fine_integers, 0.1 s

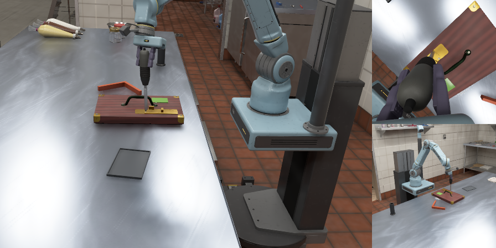R 567 105 208, 13 36 -93, 86 -51 -8, 33. Base. Camera 579 1364 586, -13 -89 -43, -99 11 7
56727,10482,20848,-24944,-13938,-4265,3348,0,0,0

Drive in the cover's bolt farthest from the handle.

56745,10433,20843,-24932,-13927,-4257,0,0,-14,0
